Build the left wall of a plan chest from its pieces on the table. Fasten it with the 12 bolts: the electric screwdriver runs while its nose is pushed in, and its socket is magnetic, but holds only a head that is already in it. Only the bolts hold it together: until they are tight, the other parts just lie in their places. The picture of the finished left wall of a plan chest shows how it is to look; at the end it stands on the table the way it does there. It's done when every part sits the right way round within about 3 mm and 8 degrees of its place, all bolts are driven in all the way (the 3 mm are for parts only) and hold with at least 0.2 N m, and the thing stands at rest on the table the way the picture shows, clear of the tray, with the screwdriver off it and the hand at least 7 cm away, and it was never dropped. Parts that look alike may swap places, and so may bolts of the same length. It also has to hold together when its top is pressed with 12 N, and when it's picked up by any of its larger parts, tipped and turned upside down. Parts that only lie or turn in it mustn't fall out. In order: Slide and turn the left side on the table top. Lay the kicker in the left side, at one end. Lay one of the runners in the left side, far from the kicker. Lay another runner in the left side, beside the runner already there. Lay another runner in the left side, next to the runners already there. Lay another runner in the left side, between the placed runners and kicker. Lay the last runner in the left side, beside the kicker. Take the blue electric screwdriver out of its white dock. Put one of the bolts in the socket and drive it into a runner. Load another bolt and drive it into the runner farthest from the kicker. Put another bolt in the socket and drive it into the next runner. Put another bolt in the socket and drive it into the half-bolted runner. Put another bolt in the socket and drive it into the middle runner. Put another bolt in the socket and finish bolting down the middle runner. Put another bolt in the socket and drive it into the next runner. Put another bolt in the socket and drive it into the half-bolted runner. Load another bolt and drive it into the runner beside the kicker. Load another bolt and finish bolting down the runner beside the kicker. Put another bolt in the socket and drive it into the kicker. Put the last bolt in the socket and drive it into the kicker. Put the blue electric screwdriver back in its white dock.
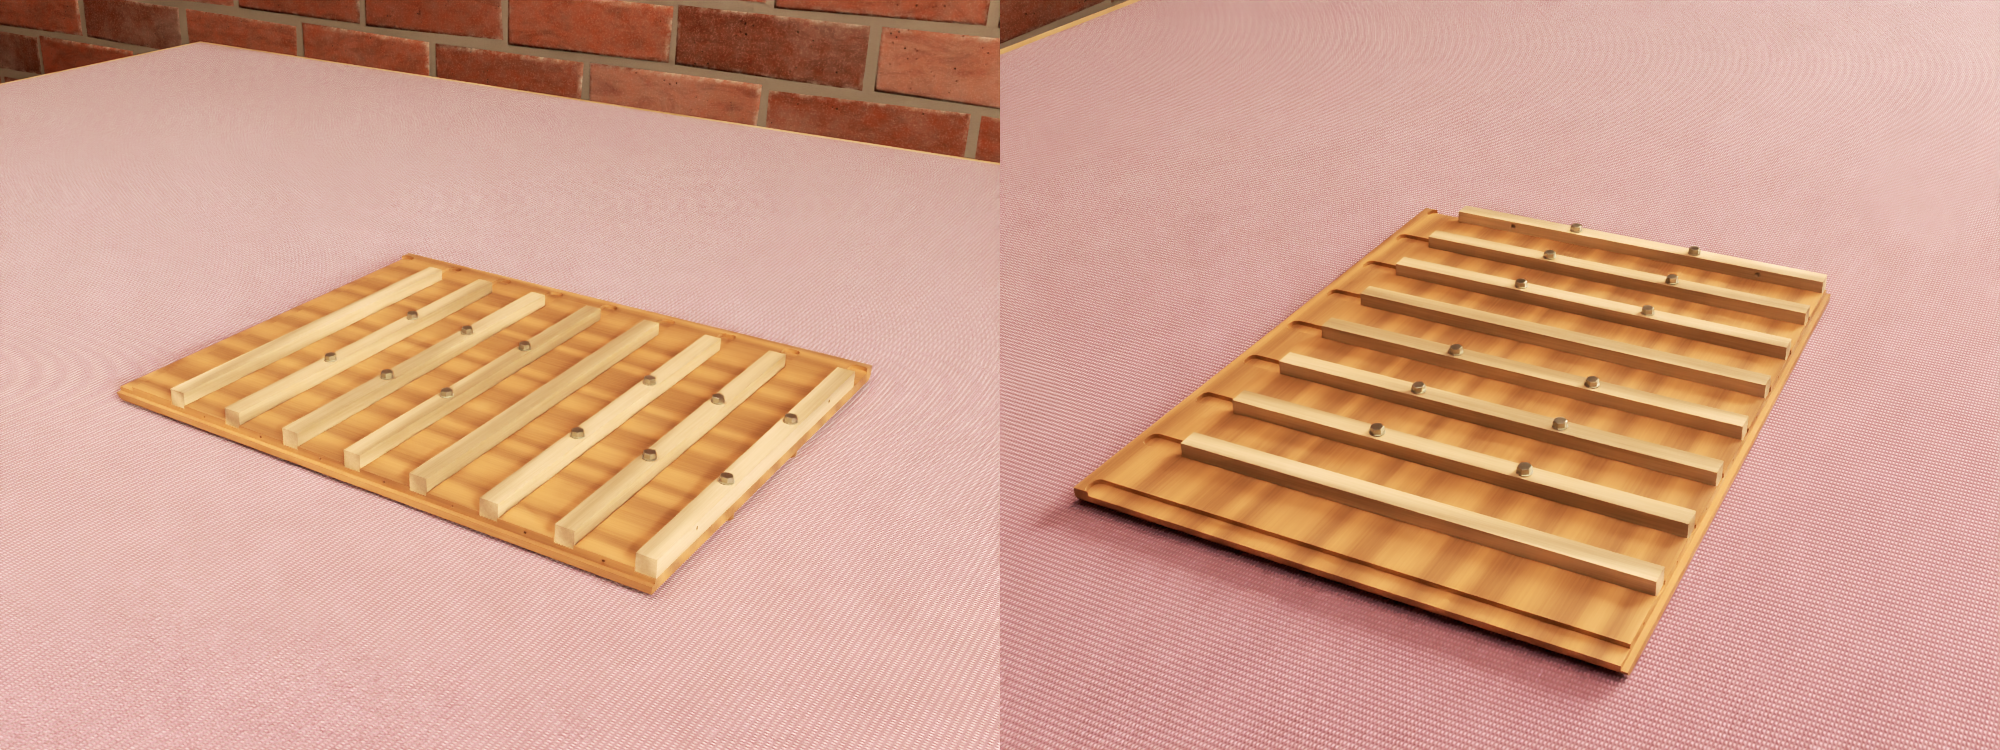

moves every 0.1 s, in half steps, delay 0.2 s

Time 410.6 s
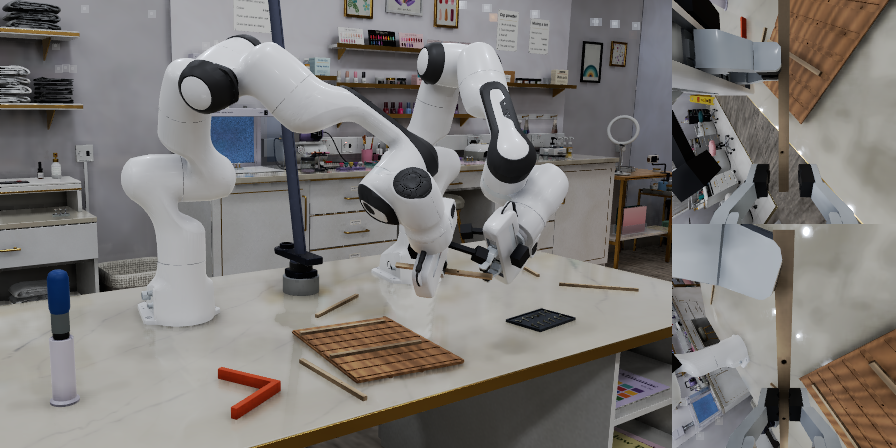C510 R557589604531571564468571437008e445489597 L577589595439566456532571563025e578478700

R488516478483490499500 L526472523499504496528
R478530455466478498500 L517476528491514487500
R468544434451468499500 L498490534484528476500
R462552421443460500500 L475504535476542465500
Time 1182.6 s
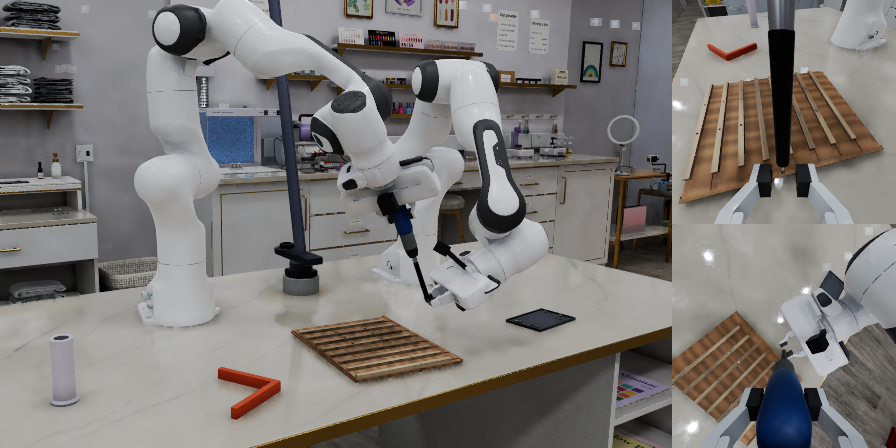C510 R535562603540582540591470470034e423466636 L551607607413545479477500597020e574488686

R486504467496500517500 L551484518498504489496
R496514442493498531500 L571492525491510475500
R506522422492498539500 L582506534488516463496
R510528418492500536500 L588518542487520453500
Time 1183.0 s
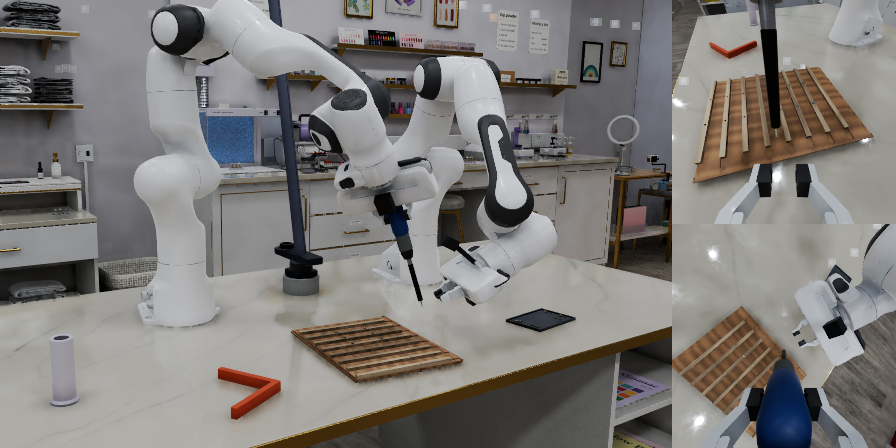C510 R532562600535585539592475470034e424466636 L558605609415548480478502598020e575486689

R511528431491500526500 L590522543486524448500
R508530461494500514500 L590524543486526448500
R505528485 L591522542489528448500
R503522497500500500500 L590520540491530451503
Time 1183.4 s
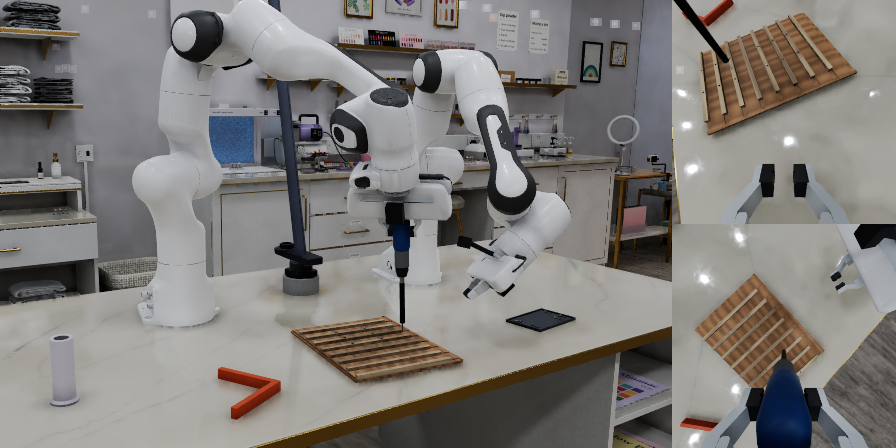C510 R533568584512593535596498472034e437470628 L575607617431570484494516598016e574481694

R501514501 L591518542493532453500
R500506500 L590520543495532456495e493496504
L590520543495534459500
L591518545498534462500
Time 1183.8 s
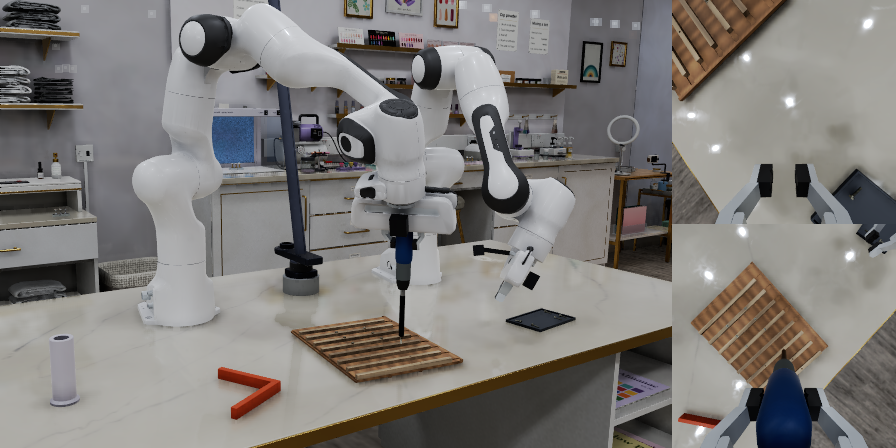C510 R534572582510594534596500472034e441472626 L592611624452587489518522596019e574479697

L590514546499534463500
L588512545502536466500
L588514542503536470500
L586520542501534475500
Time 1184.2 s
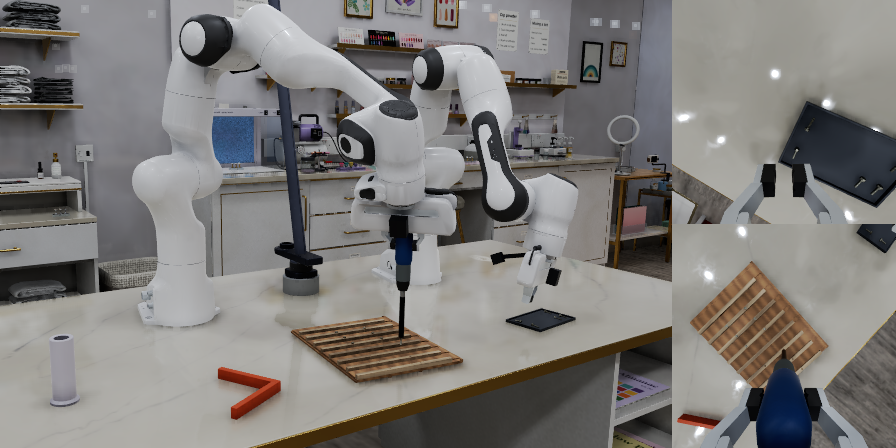C510 R534573582510594534596500472034e441472626 L614615634479598496549515586014e574479698

L579528540501530480500
L559532530502522487500
L539532519502514493500
L517524507500508494500
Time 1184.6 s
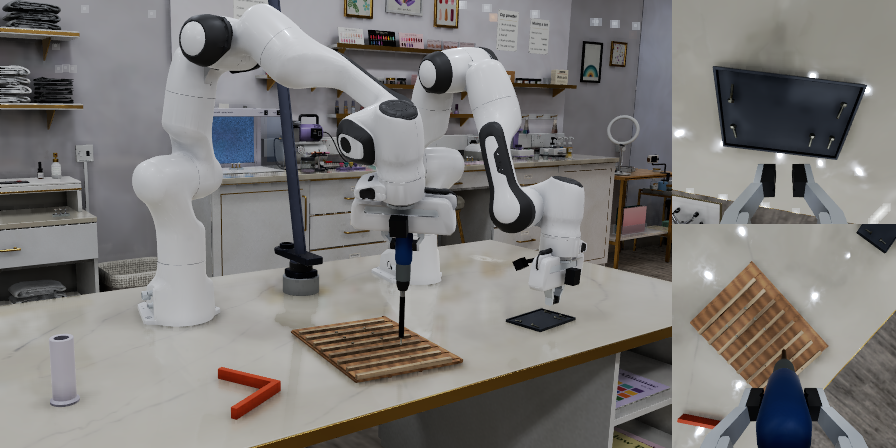C510 R534573582510594534596500472034e441472626 L631618643496600500571503571014e578481696

L507516502500502497500
hold
L500502500
R500498500
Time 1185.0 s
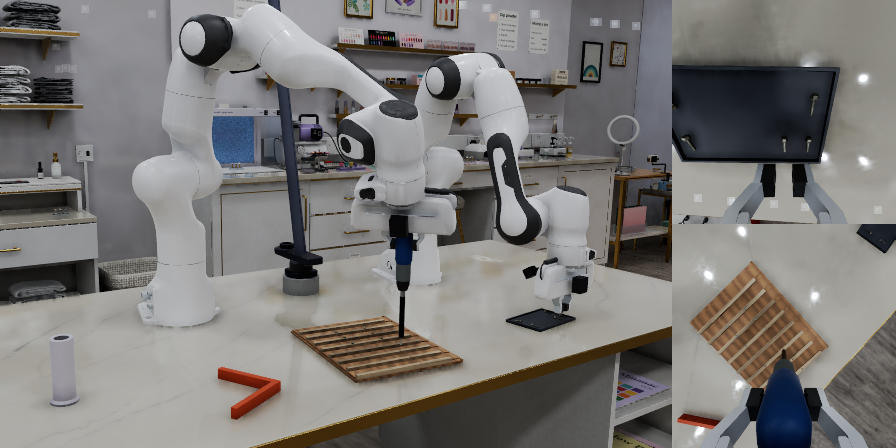C510 R534573582510594534596500472034e441472626 L636624645499600501576500565014e581485692

hold
hold
hold
hold
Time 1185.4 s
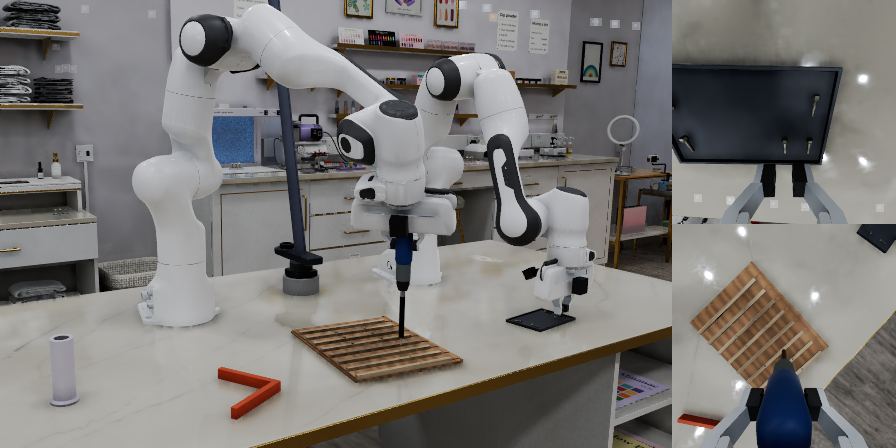C510 R534573582510594534596500472034e441472626 L636624645500600501575500566014e581485692

hold
hold
hold
hold
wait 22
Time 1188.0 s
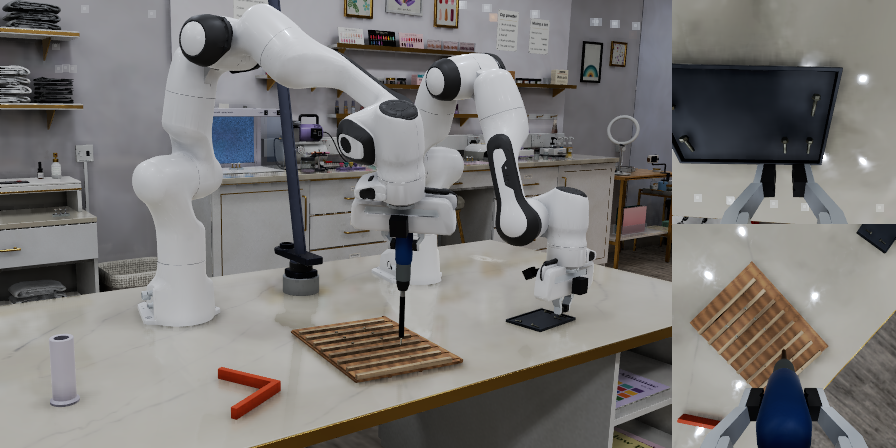C510 R534573582510594534596500472034e441472626 L636624645500600501575500566014e581485692

hold
hold
hold
hold
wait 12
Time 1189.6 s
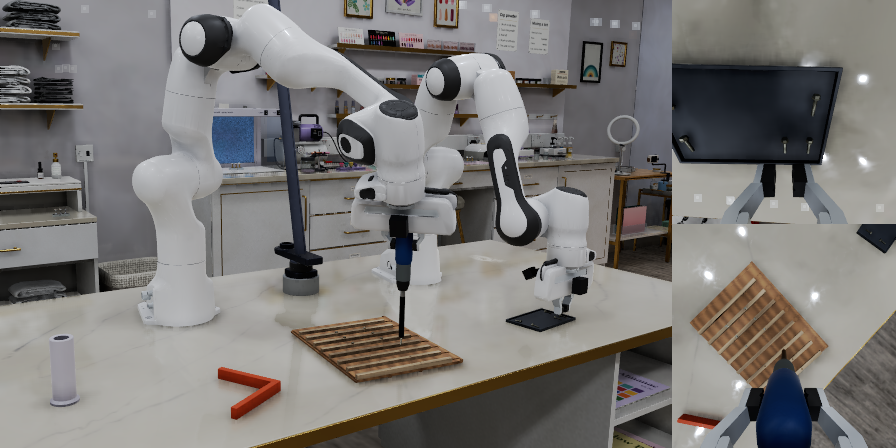C510 R534573582510594534596500472034e441472626 L636624645500600501575500566014e581485692

hold
hold
hold
hold
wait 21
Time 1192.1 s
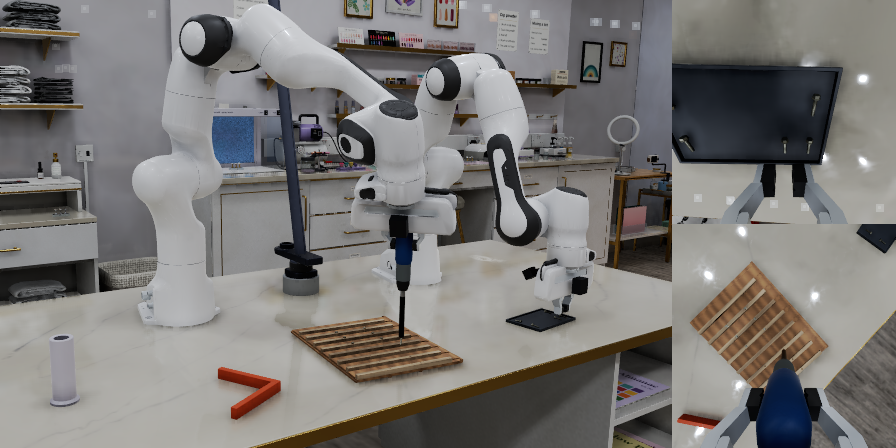C510 R534573582510594534596500472034e441472626 L636624645500600501575500566014e581485692

hold
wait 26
L500500500500500500496
R500500500 L500502500
L500506503
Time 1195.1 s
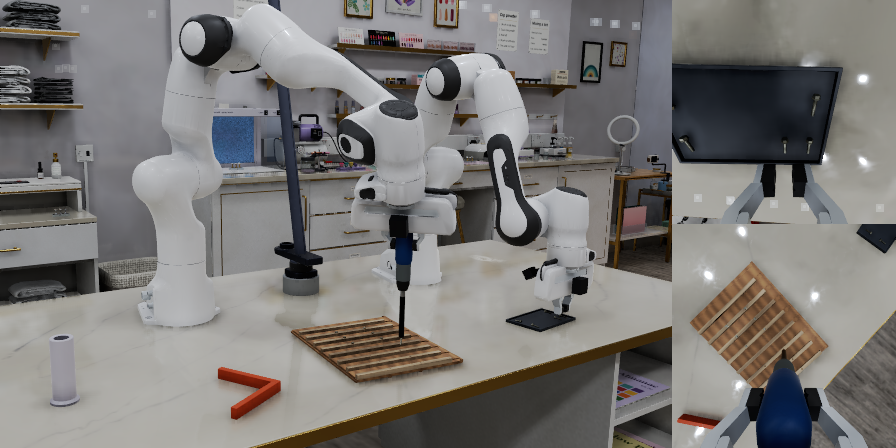C510 R534573582510594534596500472034e441472626 L636624645500600501575500566014e581485692

R499504499 L498512504500498500500
R499508499 L498514504
R497510500 L499512501500498500500
R499506501 L500508500
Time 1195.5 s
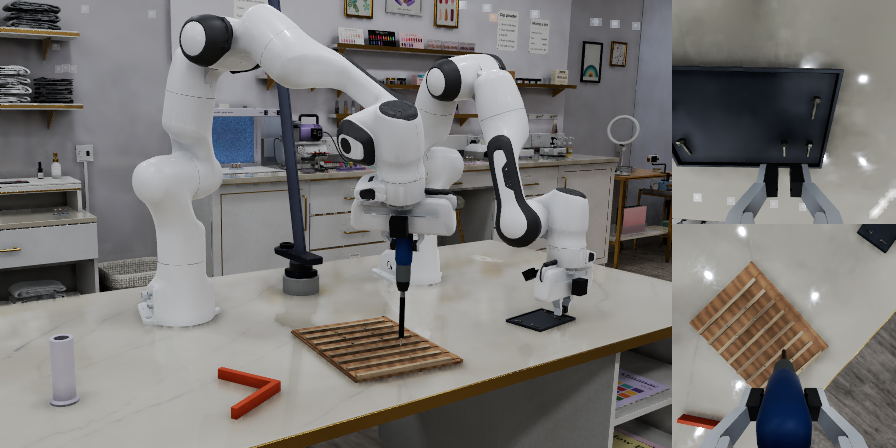C510 R534573582510594534596500472034e441472626 L636625646500600501575500566010e582485692

R500502500 L500508500
R500502500 L499508501
L499508501
L500506500
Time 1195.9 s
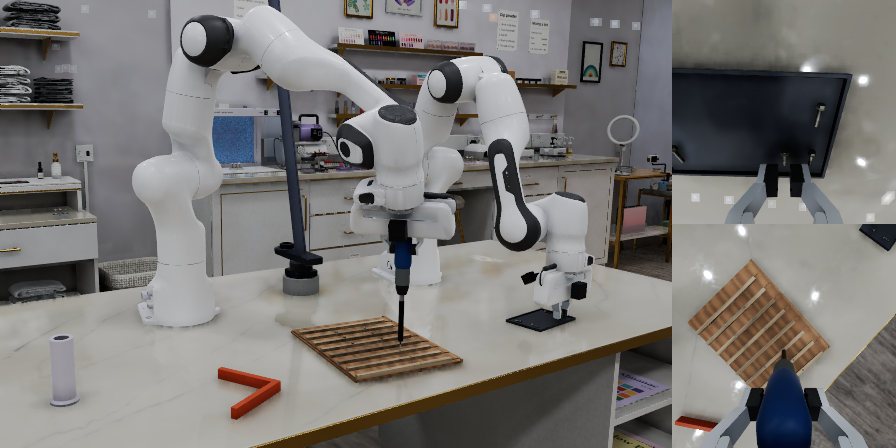C510 R534575582510594534596500472034e441473626 L636627646500600501574500567010e583487690

hold
L500502500
hold
L500502500
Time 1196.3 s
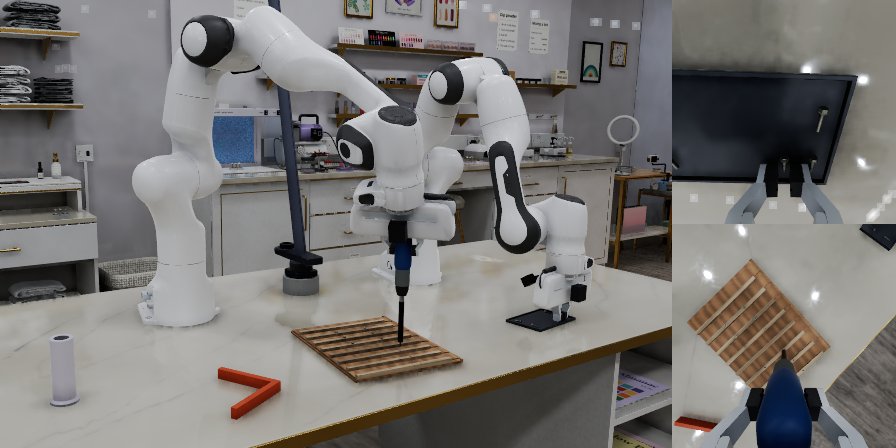C510 R534575582510594534596500472034e441473626 L636629646500600500574500567010e583488690

L500502500
hold
L500502500
hold
hold
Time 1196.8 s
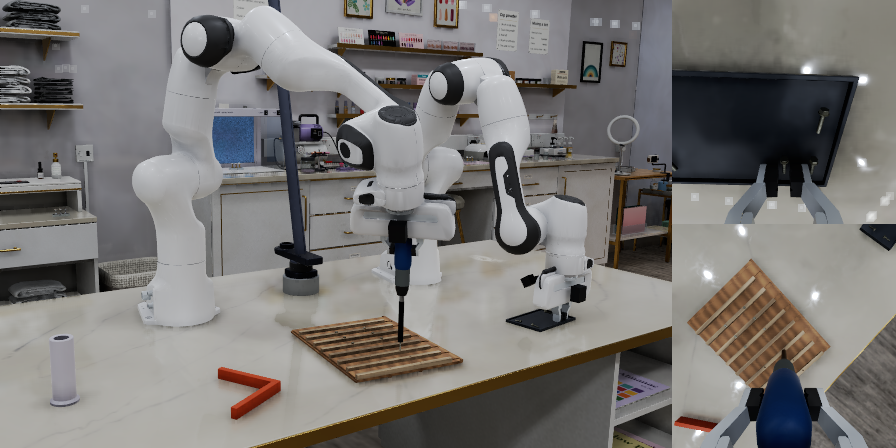C510 R534575582510594534596500472034e441473626 L636629646500600500574500567010e583488690

hold
hold
hold
hold
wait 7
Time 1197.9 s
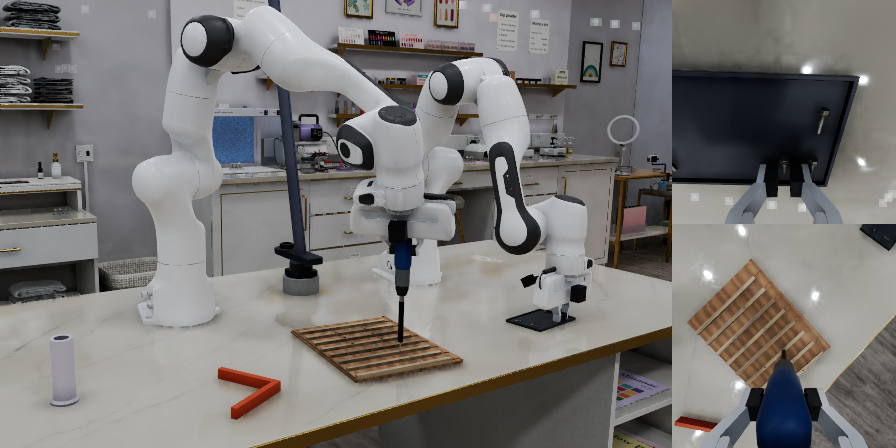C510 R534575582510594534596500472034e441473626 L636629646500600500574500567010e583488689

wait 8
R500500500
hold
hold
R500500500
hold
R500502500
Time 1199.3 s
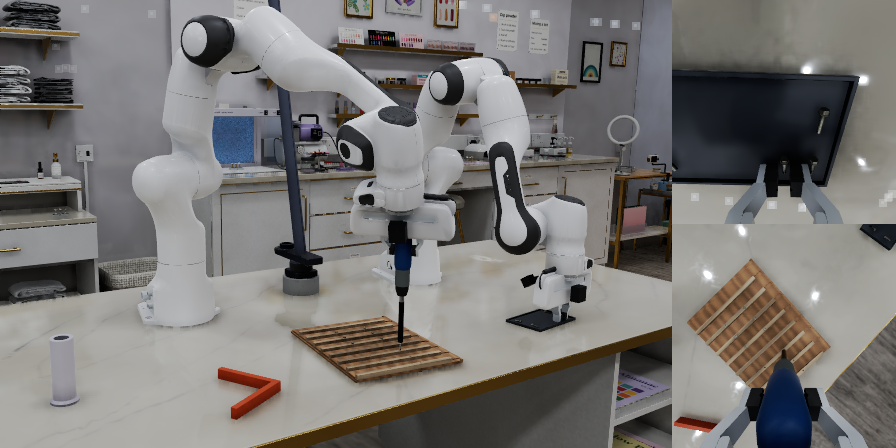C510 R534576582510594534596500472034e441473626 L636629646500600500574500567010e583488689

hold
hold
hold
R501500499
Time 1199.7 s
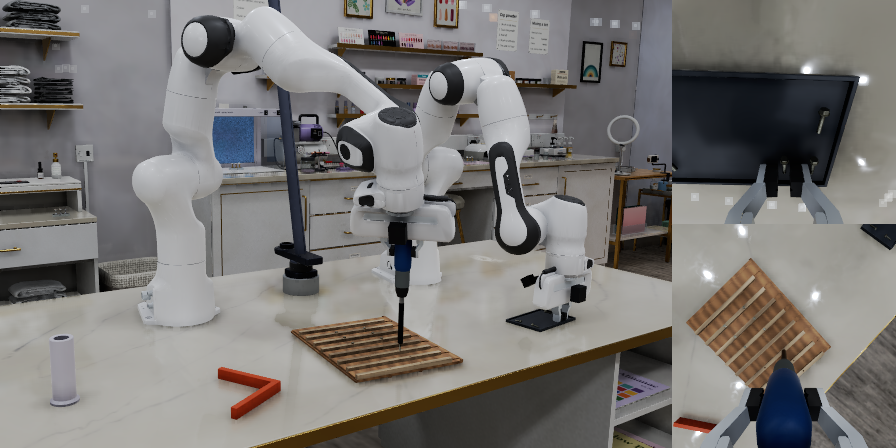C510 R534576582510594534596500472034e442473626 L636629646500600500574500567010e583488689

hold
hold
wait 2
Re492498491
hold
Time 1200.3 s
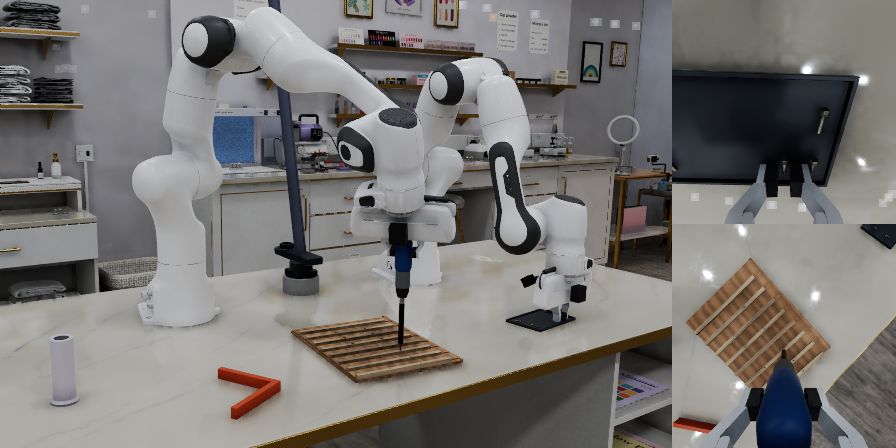C510 R534576582510594534596500472034e442473626 L636629646500600500574500567010e583488689

R499498499
hold
hold
R500498500
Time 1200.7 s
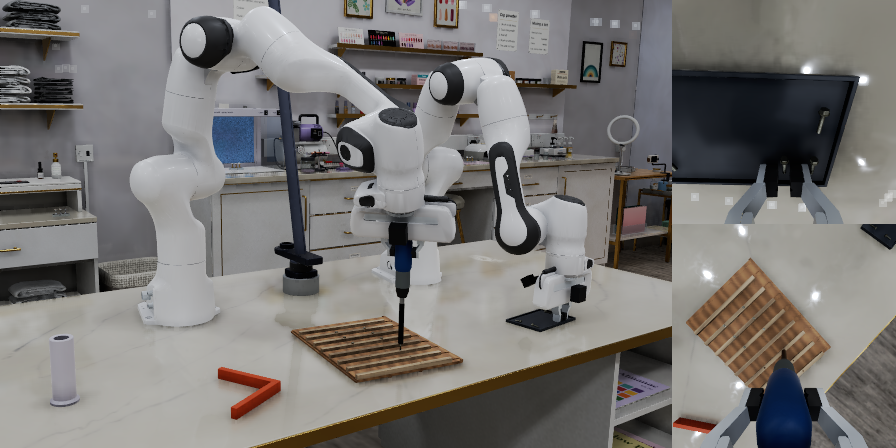C510 R534576582510594534596500472034e441473625 L636629646500600500574500567010e583488689

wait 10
R500500500 L500502500500500500497
R500502500
R500506500
R500510500
R499512499 L499502501500500500497
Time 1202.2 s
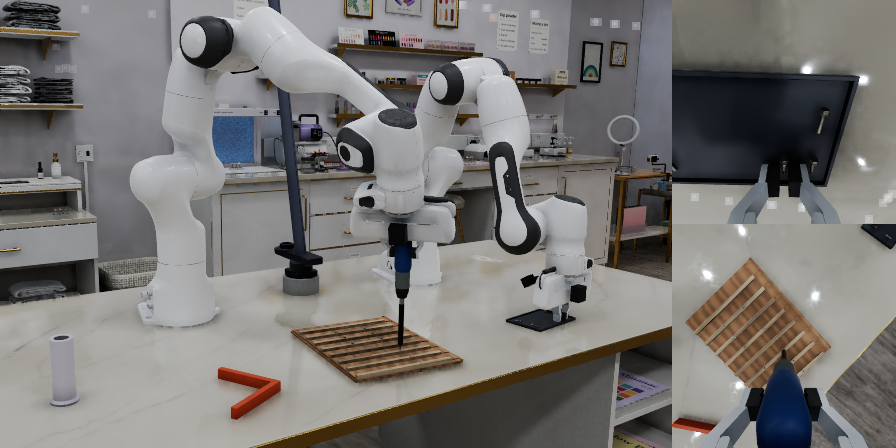C510 R534577582510594534596500472034e441473625 L636629646500600500574500567003e583488689

R499510499
R500510500
R500512500 L500502500
hold
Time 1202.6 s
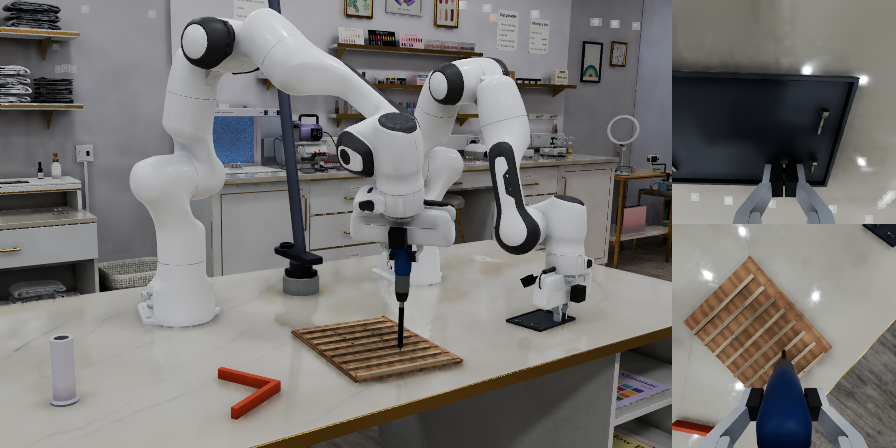C510 R534579582510593534596500472034e442473624 L636629646500600500574500567002e583488690

R499508501 L500502500500500500505
hold
hold
R499508501
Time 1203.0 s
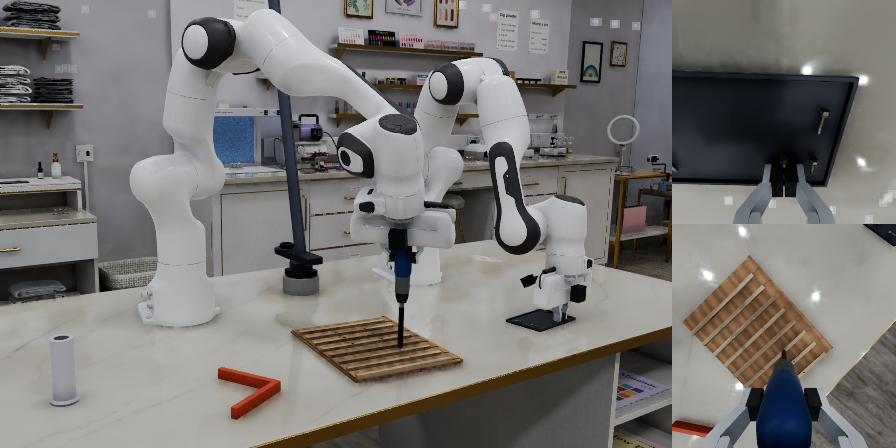C510 R534579582510593534596501472034e442474624 L636629646500600500574500567002e583488690

R499510501
hold
hold
hold
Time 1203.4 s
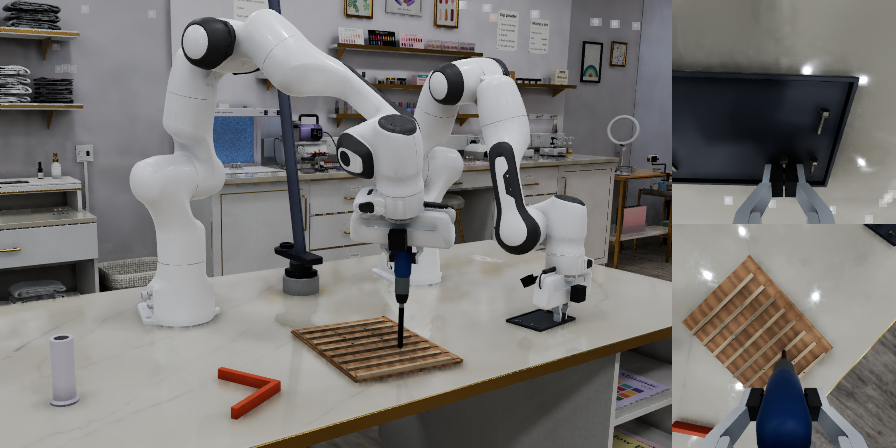C510 R534579582510593534596500472034e442474624 L636629646500600500574500567002e583488690

hold
hold
hold
R500506500
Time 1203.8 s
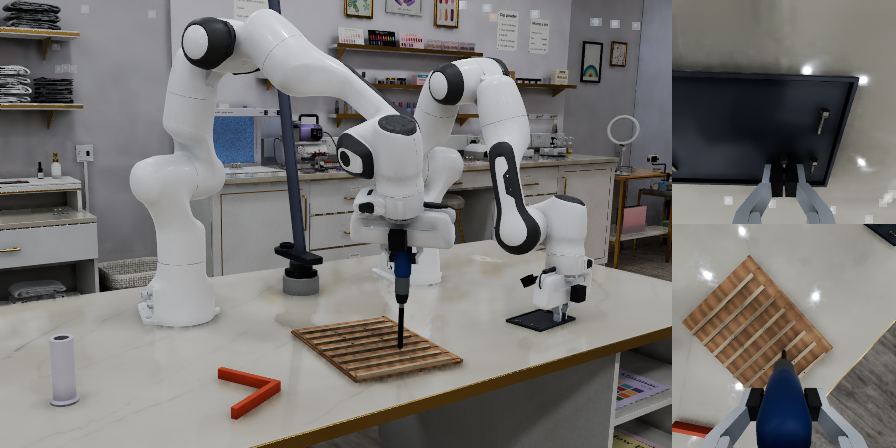C510 R534579582510593534596500472034e442474624 L636629646500600500574500567002e583488690

R500504500
R499502501
R499504501
hold
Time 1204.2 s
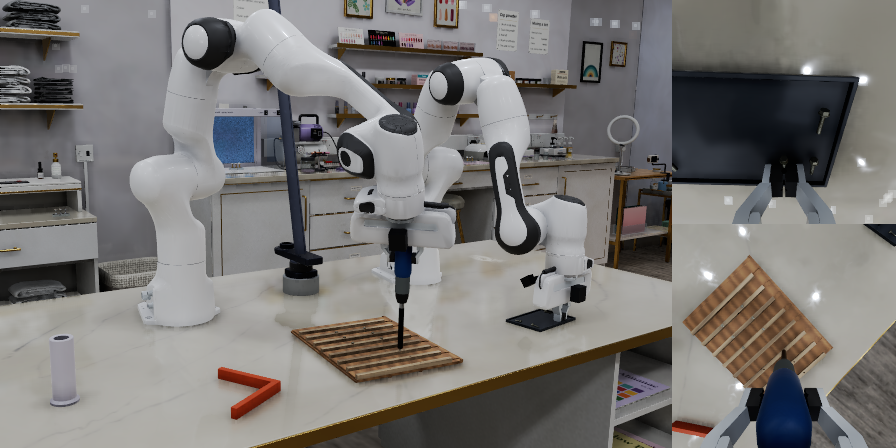C510 R534579582509593534596501472034e442474624 L636629646500600500574500567002e583488690

hold
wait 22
Le488504489
Le480506486
Le478506485
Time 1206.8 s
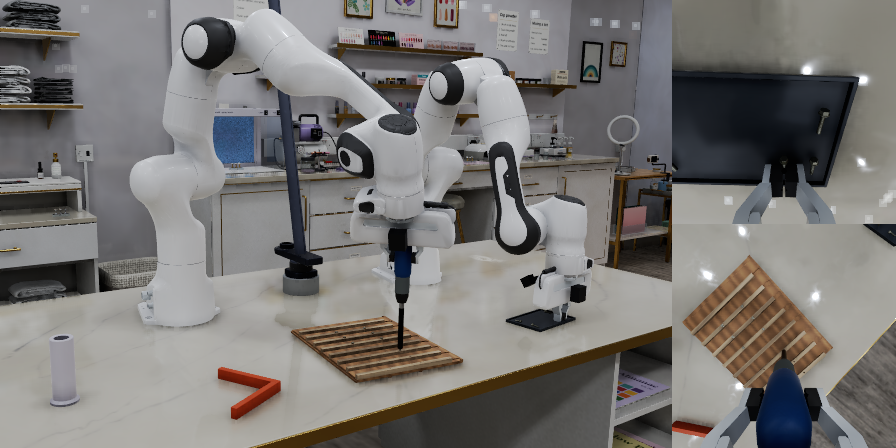C510 R534579582510593534596500472034e442474624 L636629646500600500574500567002e583488690

L500496500
L497486500
L489472497500492500500
L474462491499482501500
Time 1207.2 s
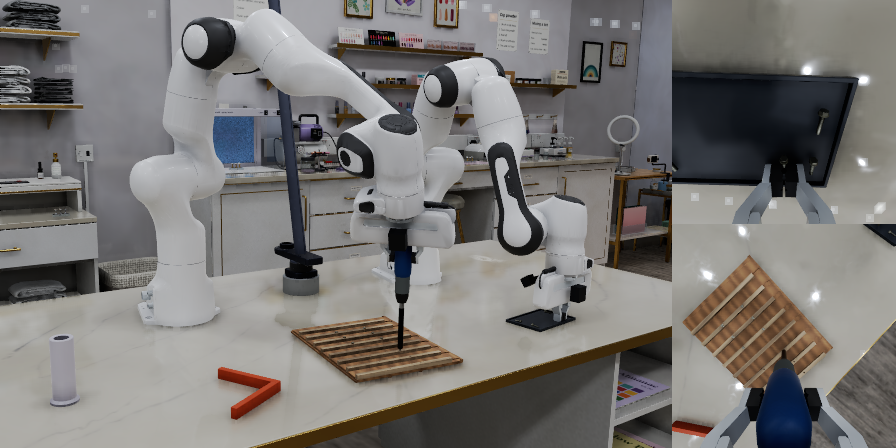C510 R534579582510593534596501472034e442474624 L636629646499600500574500567002e580488687

L448460484499464501500
L425462476497450503500
L404470473497440505500
L397478474497434508500
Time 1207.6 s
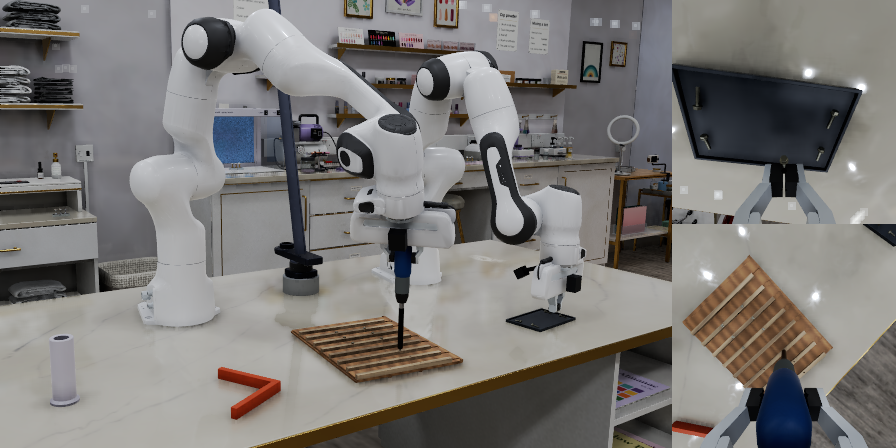C510 R534579582510593534596500472034e442474624 L632623645499600499568501574002e574483691

L395484476497432508500
L398486476495434510500
L399490480495438512500
L399492483495440515500
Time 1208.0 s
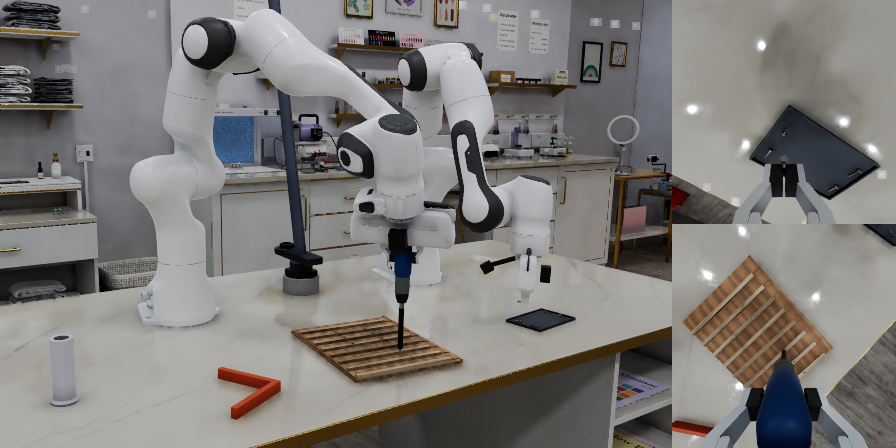C510 R534579582510593534596501472034e442474624 L609617639496600495521506598002e564478697

L397494487495442515500
L397496490493444517500e468492515
L394494493493446519500
L391490495493450522500
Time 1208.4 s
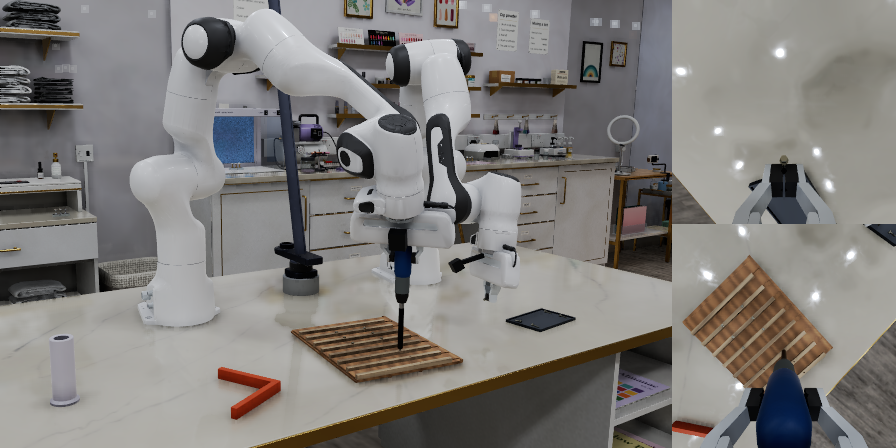C510 R534579582510593534596500472034e442474624 L591615636491599489480509598002e558476701

L394482498492454524500
L395476500490460525500
L400472499486466526500
L404472495483472529500
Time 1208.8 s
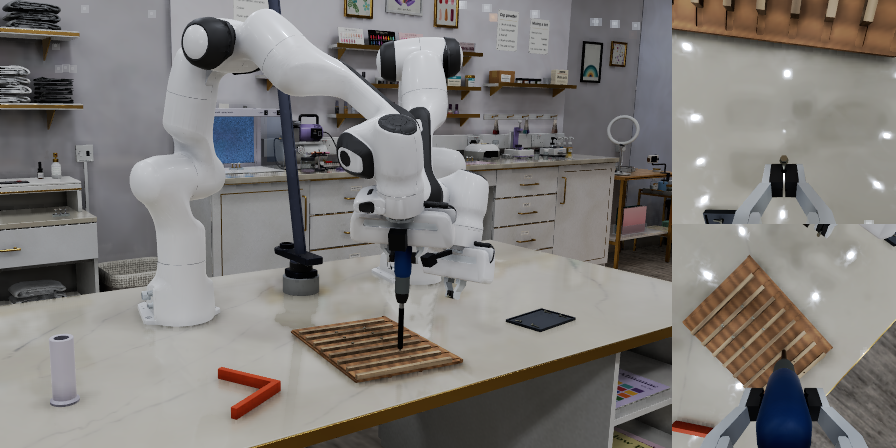C510 R534579582510593534596500472034e442474624 L565612635483596477440508579002e553474705

L410476484480480529500
L414480470480488529500
L426494456485494519500
L441510446491498511500
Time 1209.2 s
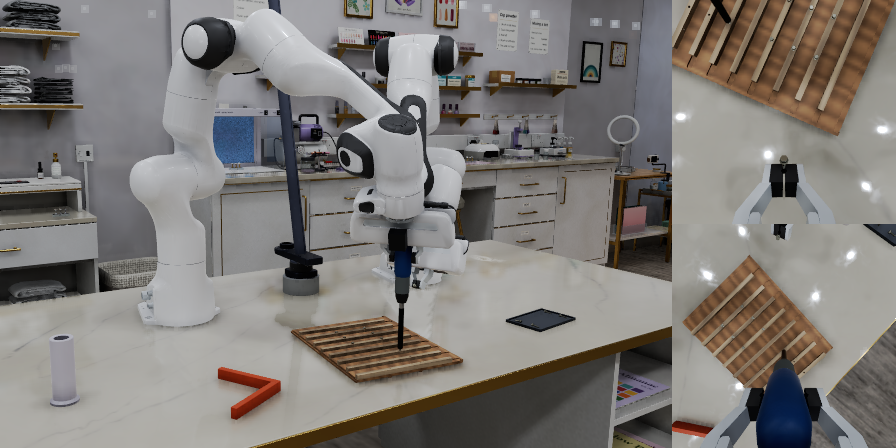C510 R534579582510593534596500472034e442474624 L547607634473589462423504564002e551472710

L447526440
L450530435497502503500
L453532435e457542449
L457532437
